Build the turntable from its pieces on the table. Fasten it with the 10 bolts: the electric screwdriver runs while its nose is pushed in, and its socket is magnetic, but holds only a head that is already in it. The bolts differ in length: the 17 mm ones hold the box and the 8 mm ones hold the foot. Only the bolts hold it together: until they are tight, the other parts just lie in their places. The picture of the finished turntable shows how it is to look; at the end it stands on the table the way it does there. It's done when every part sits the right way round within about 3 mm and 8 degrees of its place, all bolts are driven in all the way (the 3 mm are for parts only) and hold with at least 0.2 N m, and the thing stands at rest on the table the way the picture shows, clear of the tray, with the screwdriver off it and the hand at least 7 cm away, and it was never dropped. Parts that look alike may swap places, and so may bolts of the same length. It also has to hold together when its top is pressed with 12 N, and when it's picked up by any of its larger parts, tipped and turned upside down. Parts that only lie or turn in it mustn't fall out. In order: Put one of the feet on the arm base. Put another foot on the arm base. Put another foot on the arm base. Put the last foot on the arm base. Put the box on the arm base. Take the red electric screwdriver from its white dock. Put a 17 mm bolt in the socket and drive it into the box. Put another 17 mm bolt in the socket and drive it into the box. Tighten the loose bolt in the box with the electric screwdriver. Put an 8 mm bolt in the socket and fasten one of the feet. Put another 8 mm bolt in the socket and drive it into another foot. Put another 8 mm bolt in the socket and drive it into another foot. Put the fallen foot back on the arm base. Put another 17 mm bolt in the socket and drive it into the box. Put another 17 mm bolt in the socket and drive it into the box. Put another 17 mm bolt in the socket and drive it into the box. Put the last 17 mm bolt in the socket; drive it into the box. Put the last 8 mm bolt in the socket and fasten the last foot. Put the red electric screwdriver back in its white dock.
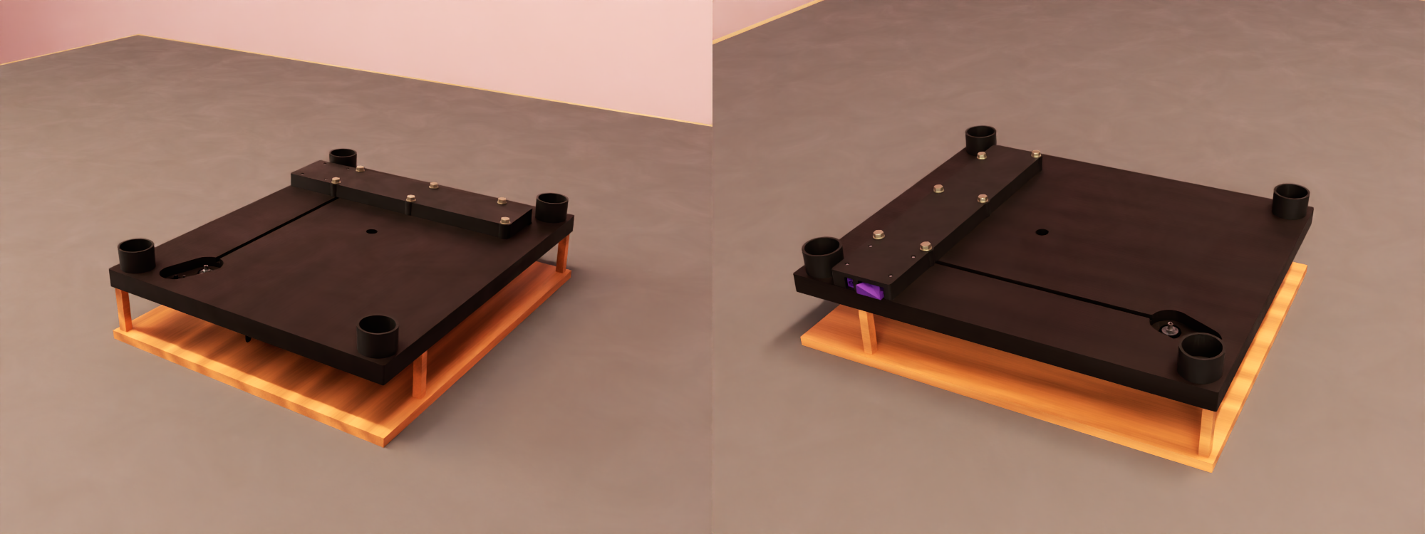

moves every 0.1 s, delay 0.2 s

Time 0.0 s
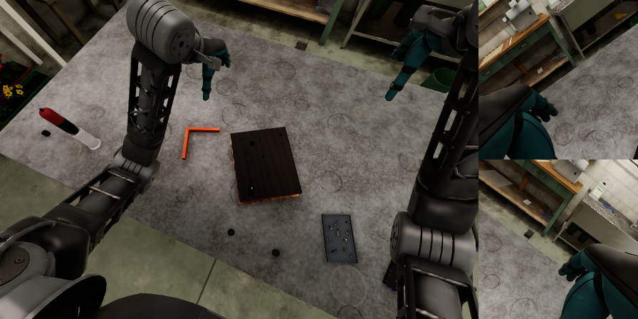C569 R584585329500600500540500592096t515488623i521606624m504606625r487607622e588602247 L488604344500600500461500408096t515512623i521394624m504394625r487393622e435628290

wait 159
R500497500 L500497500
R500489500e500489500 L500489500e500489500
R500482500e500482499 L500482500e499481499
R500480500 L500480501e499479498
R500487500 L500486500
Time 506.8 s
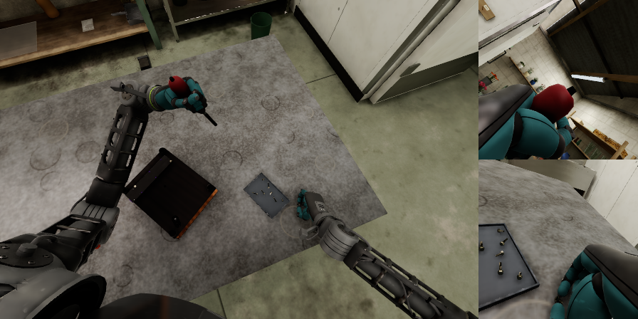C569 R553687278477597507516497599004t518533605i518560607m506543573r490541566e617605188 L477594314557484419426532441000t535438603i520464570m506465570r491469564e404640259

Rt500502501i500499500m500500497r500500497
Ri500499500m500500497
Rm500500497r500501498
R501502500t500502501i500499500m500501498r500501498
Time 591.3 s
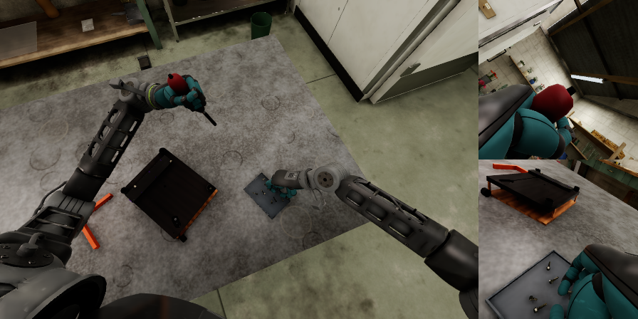C569 R533679286492597477412504548006t518532607i518562608m507544574r490540566e610597223 L477593315556482419425531442000t535438603i520464570m506465570r491469564e391632263

R490512485500502500500
R494511491
R498509497500501500500
R500507499
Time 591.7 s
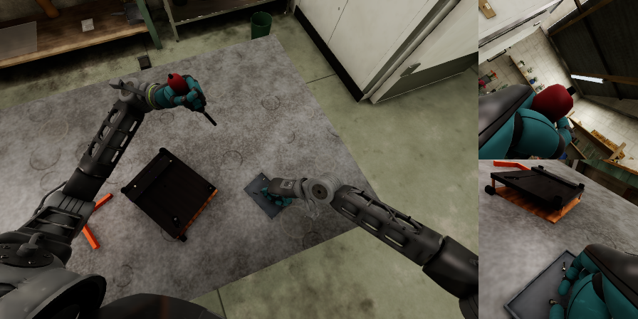C569 R530684280491597477414504551006t518532607i518562608m507544574r490540566e611599221 L477593315556482419425531442000t535438603i519464570m506465570r491468564e391632263

R500505500
hold
Ri500501501 Li502490486r499490491
Ri499502501
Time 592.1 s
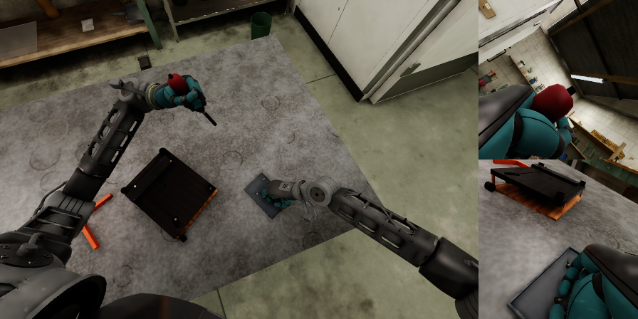C569 R530686280491597477414504551006t518532606i518561607m507544574r490540566e610600221 L477593315556482419425531442000t535438603i519464570m506465570r491468564e391632263

hold
Rt499499500 Lm499492488
hold
hold
Rt500501500i500501501
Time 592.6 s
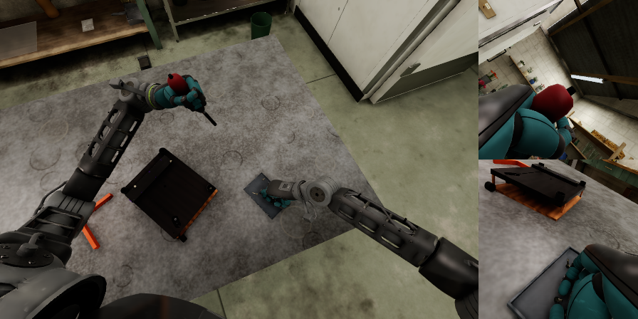C569 R530686280491597477414504551006t518532606i518562607m507544574r490540566e610600221 L477593315556482419425531442000t535438603i520464570m505465570r491468564e391632263

Rt500503499i500498500m500500499r500500498 Lm500492488
Rm500500497r500500497
Rr500500497
Rt500502500m500500497r500500497
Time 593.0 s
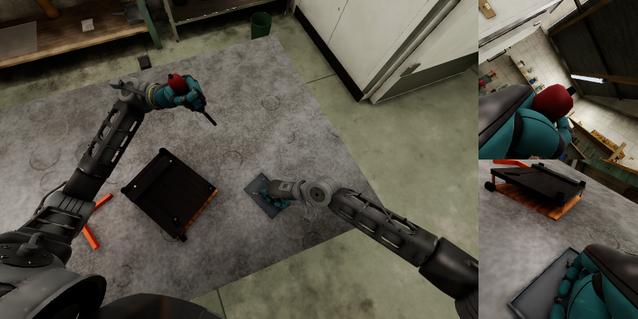C569 R530686280491597477414504551006t517532606i518561607m507544574r490540566e610600221 L477593315556482419425531442000t535438603i520464570m505465570r491468564e391632263

R500500500i500499500m500500497 Lm501492488
Rm500500497r500501498
Ri500499500r500501498
Rt500501499
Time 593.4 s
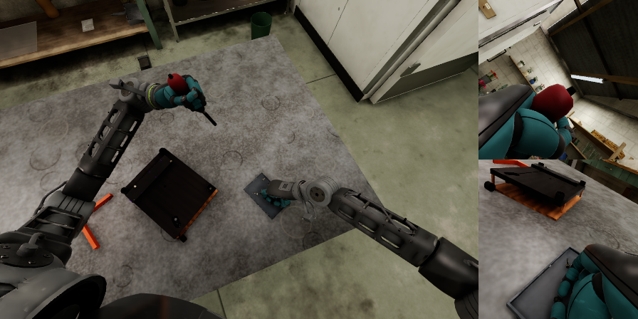C569 R530686280491597477414504551002t517535606i518560606m507544570r490540562e610600221 L477593315556482419425531442000t535438603i520464570m505465569r491468564e391632263

Ri500499500
Rt500501500
hold
Ri500499500
Rt500501500
hold
R500501501
R500502501i500499500 Lm500491489
Lr499490490
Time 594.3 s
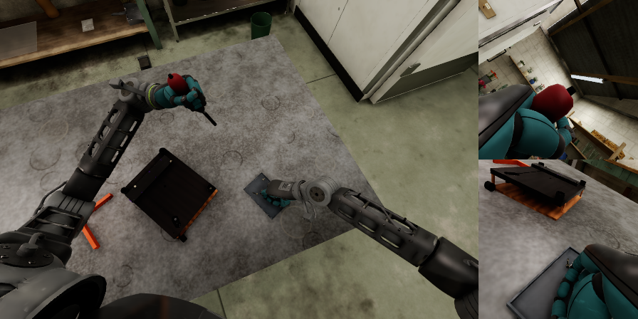C569 R529686280491597477414504551000t517537605i519557606m507544568r490541560e610600221 L477593315556482419425531442000t535438603i520464570m506465569r491468564e391632263

R500501500
R500501499t500501500 Li501490486
hold
hold
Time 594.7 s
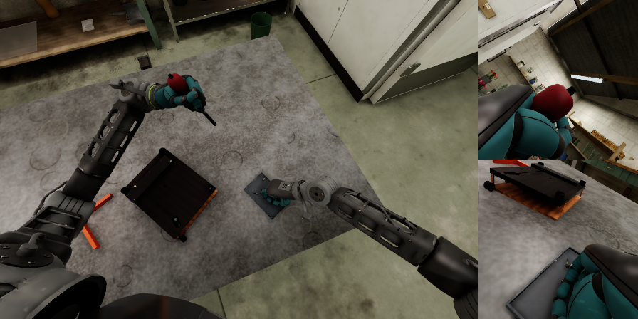C569 R529687280491597477414504551000t517537605i519556606m507544568r490541560e610601221 L477593315556482419425531442000t535438603i520464570m506465570r491469564e391632263

R499501500
Ri500499501
Lr499490491
hold
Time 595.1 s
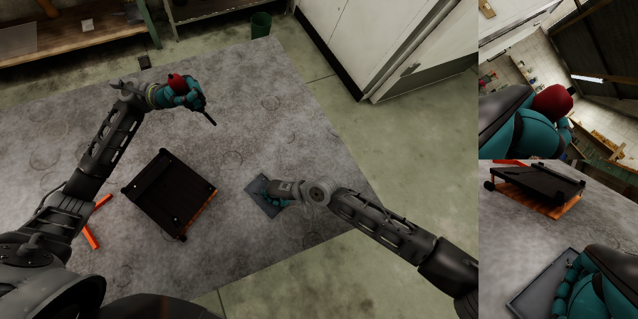C569 R529687280491597477414504551000t518538605i519556606m507544568r490541560e610601221 L477593315556482419425531442000t535438603i519464570m506465570r491469564e391632263

Rt500501500
Li502490486
hold
Rt500501500
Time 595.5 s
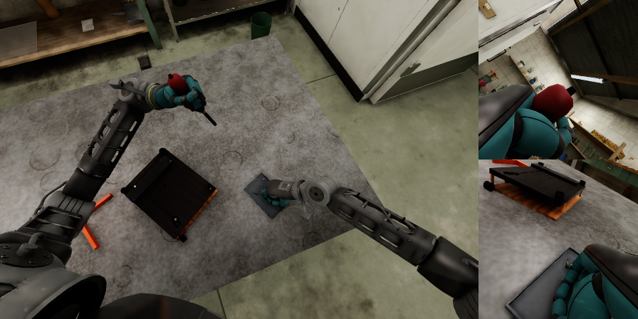C569 R529686280491597477414504551000t518538605i519555606m507544568r490541560e610601221 L477593315556482419425531442000t535438603i519464570m506465570r491469564e391632263

Ri500499500
Rm500500499
Rt500501500
hold
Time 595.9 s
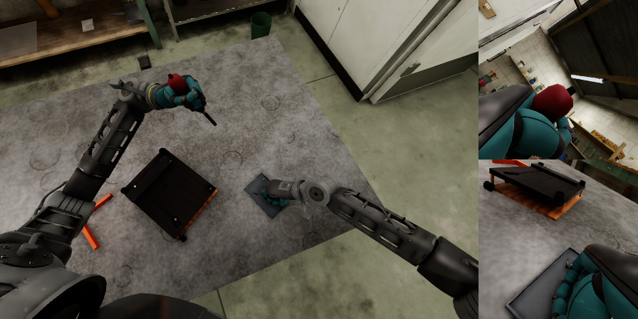C569 R529686280491597477414504551000t518539605i519555606m507544568r490541560e610601221 L477593315556482419425531442000t535438603i520464570m506465570r491469564e391632263

hold
hold
hold
hold
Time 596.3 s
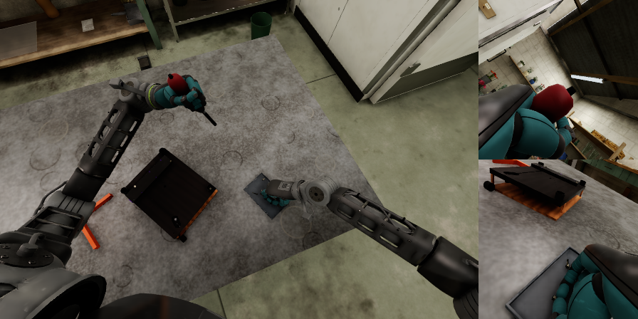C569 R529687280491597477414504551000t518540605i519554606m507544567r490541560e610601221 L477593315556482419425531442000t535438603i520464570m506465570r491469564e391632263

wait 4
Rt500501500
Rr500501499
Lm499492488
hold
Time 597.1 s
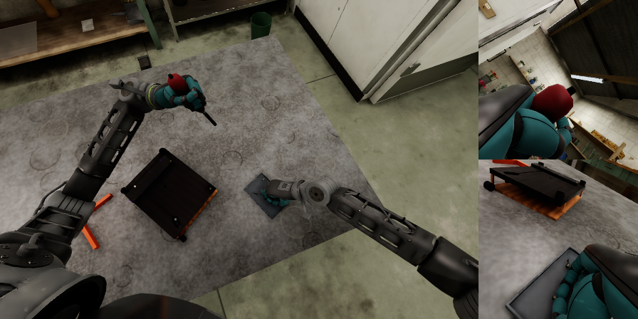C569 R529686280491597477414504551000t518540605i519554606m507544567r490541560e610601221 L477593315556482419425531442000t535438603i520464570m506465570r491469564e391632263

hold
hold
Lm500492488
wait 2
Ri500499501
Rm500501499 Lm501491489
Ri500499500
Rt500502500i500499500
Rt500502499
